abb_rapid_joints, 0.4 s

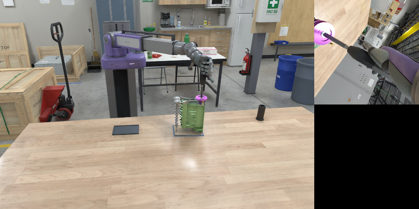R joints -38 90 237 -57 -33 -22, 828 450 340, 84 -46 -30, 46 88 -8, 0, tips 65 96 79, 21 43 88, 5 34 81, -11 31 76, -28 39 72. Torso joints 679. Base. Camera 1826 120 659, -90 10 -42, 11 99 -1
MoveAbsJ [-38.1,90.4,236.8,-56.8,-32.8,-22.0], vmax, fine, tool0;
g_MoveTo 0.0;
Set_thumb [64.7,95.9,79.2];
Set_index [21.2,43.3,87.7];
Set_middle [5.2,34.2,80.6];
Set_ring [-10.9,31.4,75.8];
Set_little [-27.7,39.2,72.4];
Set_torso [678.7];
Set_base [0.0,0.0,0.0];

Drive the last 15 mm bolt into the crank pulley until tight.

MoveAbsJ [-38.0,90.6,236.9,-56.8,-33.0,-22.1], vmax, fine, tool0;
Set_thumb [64.5,95.7,79.3];
Set_index [21.3,41.7,83.4];
Set_middle [5.6,33.4,74.8];
Set_ring [-10.9,30.9,71.2];
Set_little [-27.5,39.0,71.1];
